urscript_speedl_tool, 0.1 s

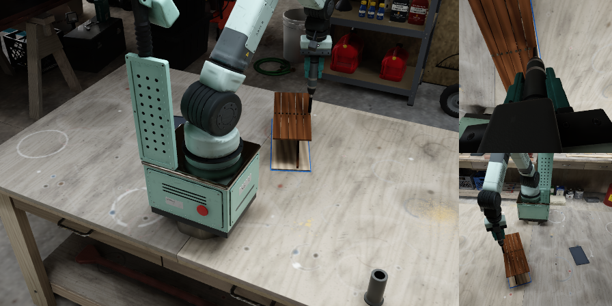R 266 721 1453, 1 100 0, 100 -1 -8, 31. Camera 1003, -1 58 81, 100 1 0

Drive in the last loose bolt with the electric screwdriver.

speedl(in_tool([0.011, -0.009, 0.006, 0.00, 0.00, 0.00]), a=5)
rq_move(198)
